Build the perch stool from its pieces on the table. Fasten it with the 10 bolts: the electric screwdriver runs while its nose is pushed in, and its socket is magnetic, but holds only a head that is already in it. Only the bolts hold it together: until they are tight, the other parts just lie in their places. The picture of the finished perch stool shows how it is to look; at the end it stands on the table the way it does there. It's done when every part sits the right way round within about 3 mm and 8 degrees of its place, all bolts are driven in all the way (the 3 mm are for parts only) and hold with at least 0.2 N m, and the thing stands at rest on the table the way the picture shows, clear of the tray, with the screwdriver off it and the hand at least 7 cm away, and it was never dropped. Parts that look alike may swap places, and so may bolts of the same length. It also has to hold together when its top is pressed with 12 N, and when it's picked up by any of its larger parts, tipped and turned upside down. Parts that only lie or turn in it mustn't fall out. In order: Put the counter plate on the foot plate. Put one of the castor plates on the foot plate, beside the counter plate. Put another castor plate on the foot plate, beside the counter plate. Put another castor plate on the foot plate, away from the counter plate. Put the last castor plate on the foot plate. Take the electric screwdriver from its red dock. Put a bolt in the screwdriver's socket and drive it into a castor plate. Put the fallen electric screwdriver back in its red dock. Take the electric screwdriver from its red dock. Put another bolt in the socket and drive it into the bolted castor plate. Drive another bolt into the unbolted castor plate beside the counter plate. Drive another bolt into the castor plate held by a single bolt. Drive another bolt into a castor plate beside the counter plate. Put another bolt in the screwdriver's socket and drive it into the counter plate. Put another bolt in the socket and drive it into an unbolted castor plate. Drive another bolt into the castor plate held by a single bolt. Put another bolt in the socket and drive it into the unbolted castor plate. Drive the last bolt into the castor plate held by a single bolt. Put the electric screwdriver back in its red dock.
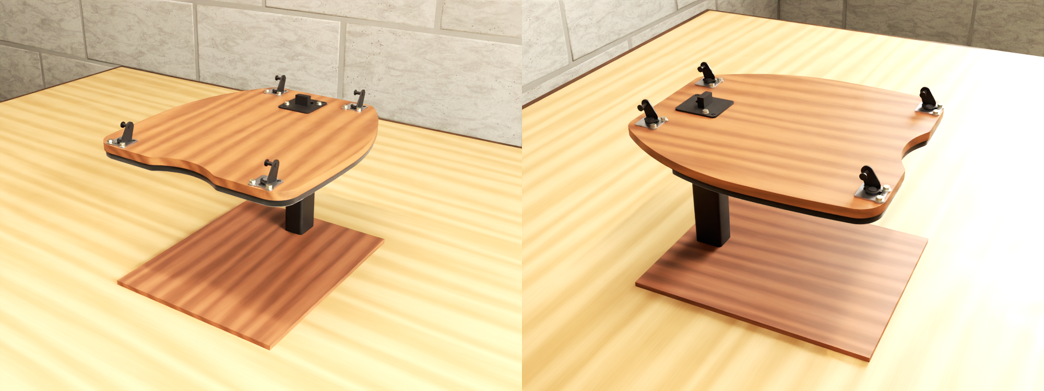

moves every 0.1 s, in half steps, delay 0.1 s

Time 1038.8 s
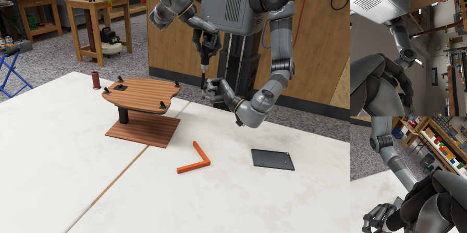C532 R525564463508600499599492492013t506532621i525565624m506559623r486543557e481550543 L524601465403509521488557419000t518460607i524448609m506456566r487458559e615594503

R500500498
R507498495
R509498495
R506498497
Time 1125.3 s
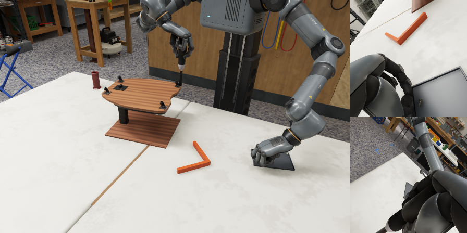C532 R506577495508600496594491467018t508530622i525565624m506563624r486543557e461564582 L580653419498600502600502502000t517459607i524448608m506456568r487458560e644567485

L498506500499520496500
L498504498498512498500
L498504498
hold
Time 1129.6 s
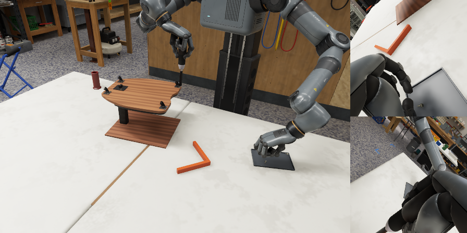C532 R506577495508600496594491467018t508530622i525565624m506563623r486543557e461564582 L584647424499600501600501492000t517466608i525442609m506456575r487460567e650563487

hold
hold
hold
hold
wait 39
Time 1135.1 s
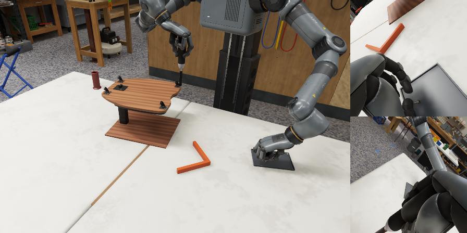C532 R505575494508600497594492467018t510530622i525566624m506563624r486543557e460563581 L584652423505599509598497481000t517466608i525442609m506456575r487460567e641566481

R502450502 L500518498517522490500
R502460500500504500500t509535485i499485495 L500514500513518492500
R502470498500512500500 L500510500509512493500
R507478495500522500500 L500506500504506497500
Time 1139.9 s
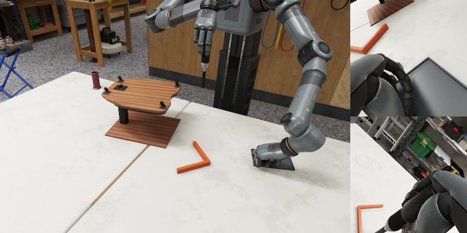C532 R525563463497600492468491406017t508530622i525566624m506563624r486543557e476556551 L584656423513597519594494466000t517465608i525442609m506456575r487460567e628568475

hold
Li500505500
Lt500497500i500504500
Lt500500499i500502499r500500499
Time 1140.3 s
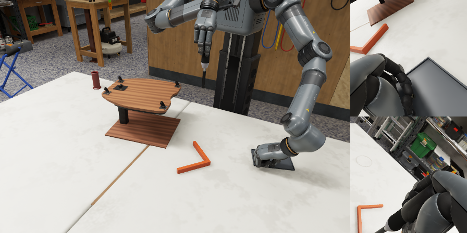C532 R525563463497600492468491406017t508530622i525566624m506563624r486543557e476556551 L584656423513597519594494466000t517460608i524447609m506456575r487460567e628568475

Rt510533486 Lt500499499i500502498m500500498r500500498
Lt501498499i500502498m500500497r500500497
L500498502t501497499i500504498r500500497
Lt501496499m500500497r500500497
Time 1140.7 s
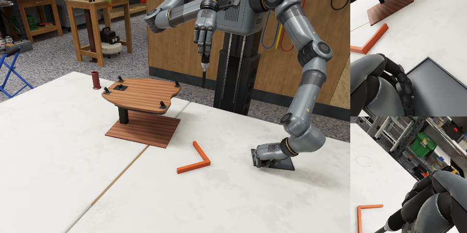C532 R525563463497600492468491406018t509530622i525566624m506563624r486543557e476556551 L584656423513597519594494466000t517460607i524448609m506456572r487459564e628568475

L502496500m500500497r500500497
L502492500m500500497r500500497
Rt508534486 L500488502m500500497
L500486502m500500497r500499498
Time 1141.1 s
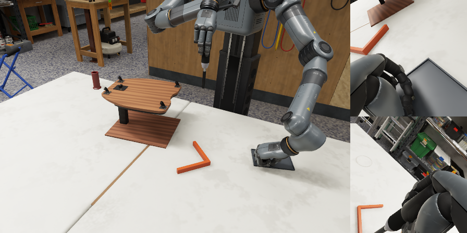C532 R525563463497600492468491406018t509530622i525566624m506563624r486543557e476556551 L584655423513597519594493466000t517459607i524448609m506456569r487459561e629567475

L500484500
Rt509533486 L500484500
L500486500
L500490500
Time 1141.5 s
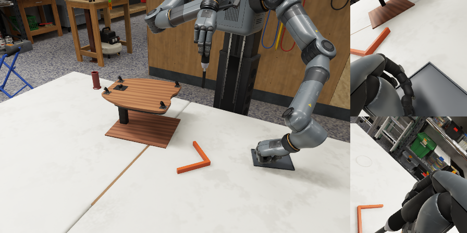C532 R525563463497600492468491406017t508530622i525566624m506563624r486543557e476556551 L584652423513597518594493466000t517459607i524448609m506456567r487458559e631566475

hold
L502500502
hold
hold
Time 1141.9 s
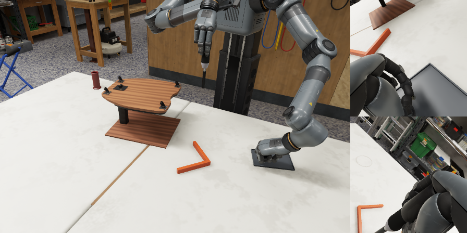C532 R525563463497600492468491406017t508530622i525566624m506563624r486543557e476556551 L584651423513597519594494466000t517459607i524448609m506456567r487458559e632566475

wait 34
L498498502502500498500
L493492507506496497500
L488488515513492496500
L481488526521486493500
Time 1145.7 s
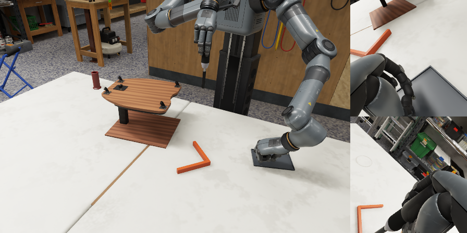C532 R525563463497600492468491406017t508530622i525566624m506563624r486543557e476556551 L583650424515596524595493469000t517459607i524448609m506456567r487458559e631566475

L473492539527482491500
L468496548527480491500
L465496558527480491500
L464486564530482490500
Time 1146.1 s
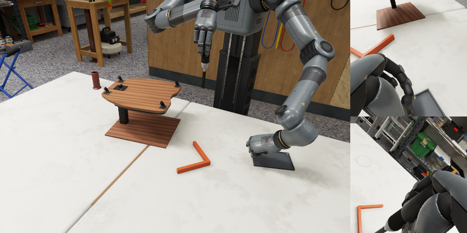C532 R525563463497600492468491406017t508530622i525566624m506563624r486543557e476556551 L576649435516587546598492481000t517459607i524448609m506456567r487458559e630568476

L466476564530482490500
L466468562529480492500
L469464559527480491500e523494509
L473462555527480491500
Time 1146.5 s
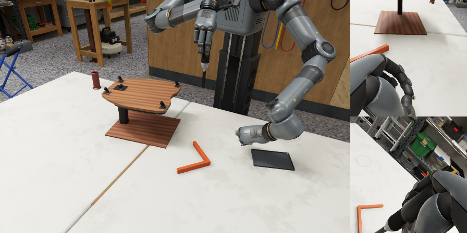C532 R525563463497600492468491406017t508530622i525566624m506563624r486543557e476556551 L568642450514574566599487493000t517459607i524448609m506456567r487458559e635568479

L475460553529480492500
L472456549529480492500
L467454540530482490500
L458452529530482490500
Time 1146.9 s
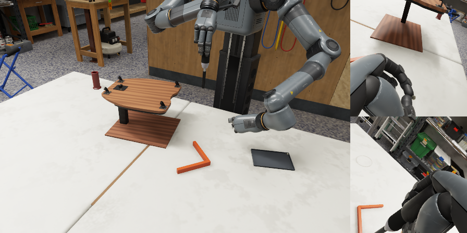C532 R525563463497600492468491406017t508530622i525566624m506563624r486543557e476556551 L562632461509557582598479504000t517459607i524448609m506456567r487458559e639567481

L449450518529480492500
L445452507529480492500
L442456495527480491500
L439460484527480491500
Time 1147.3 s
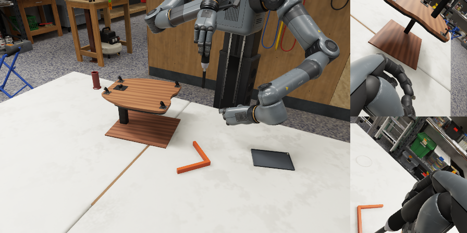C532 R525563463497600492468491406017t508530622i525566624m506563624r486543557e476556551 L550621463499537593595470513000t517459607i524448609m506456567r487458559e635568479

L440464478529480492500
L442464477530480490500
L446466479528482489500
L449468486527480491500e475498487
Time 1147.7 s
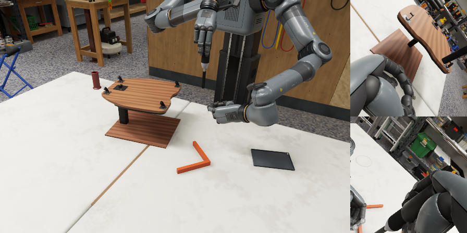C532 R525563463497600492468491406017t508530622i525566624m506563624r486543557e476556551 L536612458487516598590460519000t517459607i524448609m506456567r487458559e627569475

L457474491527480491500
L464476500527480491500
L473478509525482491500
L482482516521484493500
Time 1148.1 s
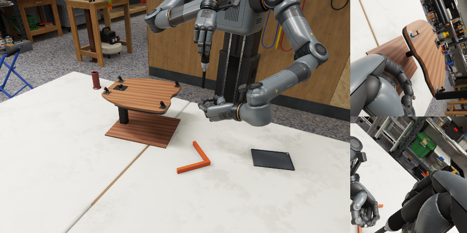C532 R525563463497600492468491406017t508530622i525566624m506563624r486543557e476556551 L528606457474497596583449522000t517459607i524448609m506456567r487458559e625569475

L490488517515488494500
L497492512508494497500
hold
hold
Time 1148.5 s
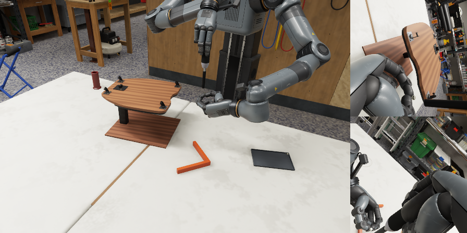C532 R525563464497600492468491406017t508530622i525566624m506563624r486543557e476556551 L526604459468491594581445522000t517459607i524448609m506456567r487458559e628570476

hold
L500500502
hold
hold
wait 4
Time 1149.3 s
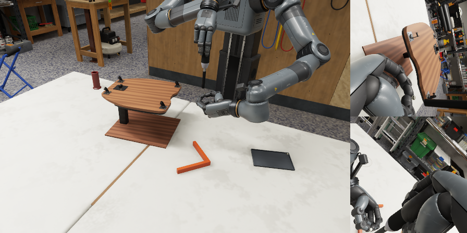C532 R525563463497600492468491406017t508530622i525566624m506563624r486543557e476556551 L526604459468491594581445522000t517459607i524448609m506456567r487458559e628570476

Rm500484492 L500498502
L497498510
L494496517
L492496519
Rt510533486 L494498515
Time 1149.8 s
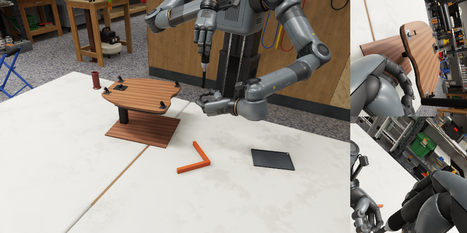C532 R525563463497600492468491406017t508530622i525566624m506563624r486543557e476556551 L525604462468491594581445522000t517459607i524448609m506456567r487458559e628570477

L497498510
L500496504
Rt509533486 L500494502
L502494500
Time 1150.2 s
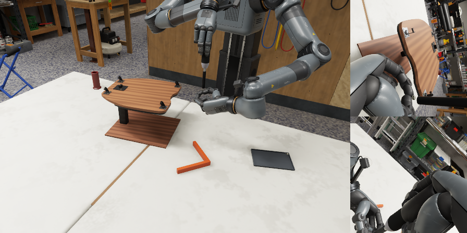C532 R525563463497600492468491406018t509530622i525566624m506563624r486543557e476556551 L524603464468491594581445522000t517459607i524448609m506456567r487458559e629570477

hold
L500498502
hold
hold
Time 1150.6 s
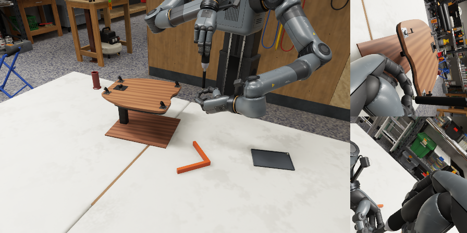C532 R525563463497600492468491406018t509530622i525566624m506563624r486543557e476556551 L524602464468491594581445522000t517459607i524448609m506456567r487458559e629570477

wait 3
Rt508533486
R500498500
hold
hold
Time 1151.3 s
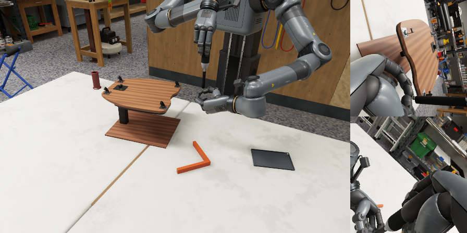C532 R525563463497600492468491406017t508530622i525566624m506563624r486543557e476556551 L524602464468491594581445522000t517459607i524448609m506456567r487458559e629570477

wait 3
R498498500
hold
R500498502
hold
hold
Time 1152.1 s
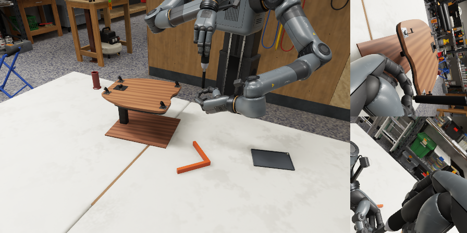C532 R524563463497600492468491406017t508530622i525566624m506563624r486543557e476556551 L524602464468491594581445522000t517459607i524448609m506456567r487458559e629570477

hold
R500498500t509533486
hold
hold
hold
R500498502
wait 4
Re552560500
hold
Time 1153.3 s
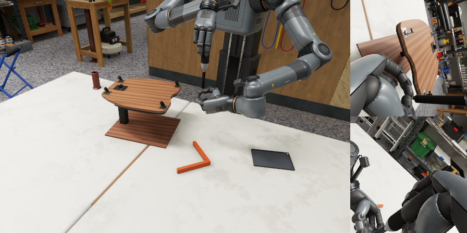C532 R524563463497600492468491406017t508530622i525566624m506563624r486543557e481561551 L524602464468491594581445522000t517459607i524448609m506456567r487458559e629570477

hold
hold
hold
hold
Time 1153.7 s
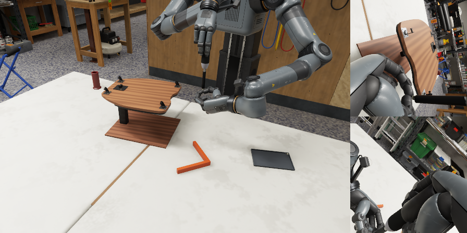C532 R524563463497600492468491406017t508530622i525566624m506563624r486543557e483564551 L524602464468491594581445522000t517459607i524448609m506456567r487458559e629570477

R500500500
hold
hold
hold
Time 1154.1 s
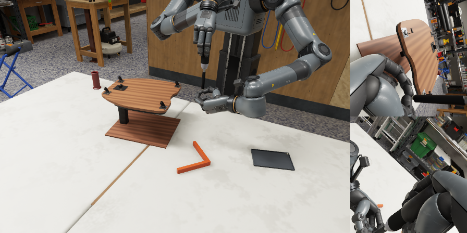C532 R524564463497600492468491406017t508530622i525566624m506563624r486543557e483564551 L524602464468491594581445522000t517459607i524448609m506456567r487458559e629570477

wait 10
R500500500
hold
R500498502
hold
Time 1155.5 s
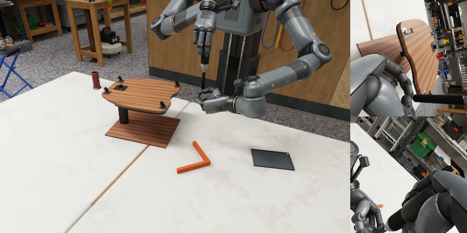C532 R524564463497600492468491406017t508530622i525566624m506563624r486543557e483564551 L524602464468491594581445522000t517459607i524448609m506456567r487458559e629570477

R500498502
hold
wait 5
Re558548503
R500500500
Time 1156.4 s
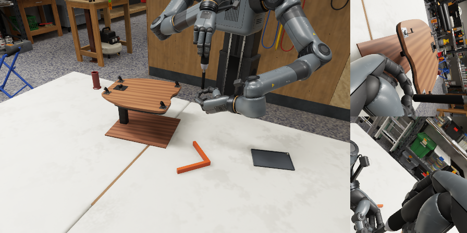C532 R524564463497600492468491406017t508530622i525566624m506563624r486543557e487568551 L524602464468491594581445522000t517459607i524448609m506456567r487458559e629570477

R500500498
R496498498
R498498500
R504498502
